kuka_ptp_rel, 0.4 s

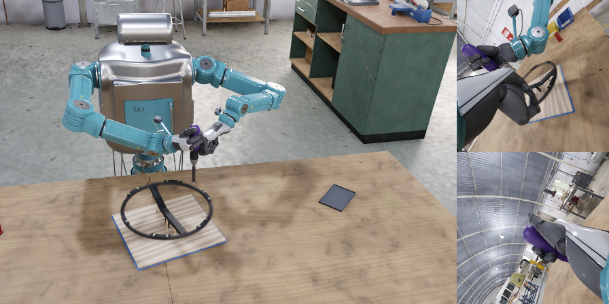R joints 100 10 -111 88 125 51 66, 575 155 337, 0 92 40, 100 -3 6, 0, tips 67 95 78, 21 31 75, 5 28 63. L joints 64 65 -50 126 81 -51 -1, 476 166 174, 15 -21 -97, -55 80 -26, 0, tips 18 -42 106, 19 -52 106, 6 -45 63. Torso joints 219. Base. Camera 1905 -164 1093, -82 24 -52, 25 97 5

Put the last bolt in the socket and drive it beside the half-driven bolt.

R: PTP_REL {A1 -0.02, A2 -0.18, A3 0.00, A4 -0.21, A5 0.05, A6 -0.07, A7 0.00}
L: PTP_REL {A1 -0.10, A2 0.13, A3 0.03, A4 -0.11, A5 0.22, A6 0.15, A7 -0.27}
SET_base({forward -15.3, left -51.1, turn_left -0.01})
